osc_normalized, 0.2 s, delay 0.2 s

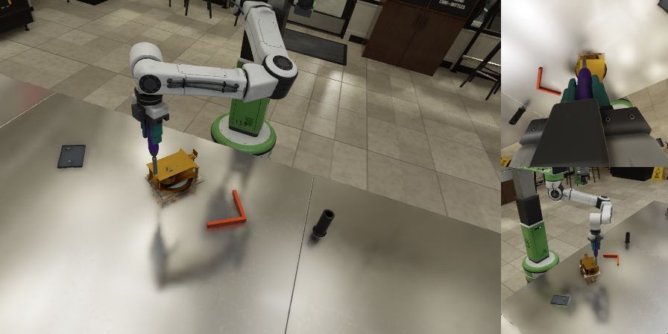R 797 -102 256, -1 1 -100, -39 -92 -1, 30. Base. Camera 1426 272 846, -73 -9 -68, -28 95 17

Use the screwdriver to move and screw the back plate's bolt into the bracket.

[-0.102, 0.038, 0.047, 0.000, 0.000, 0.000, 0.98, 0.000, 0.000, 0.000]
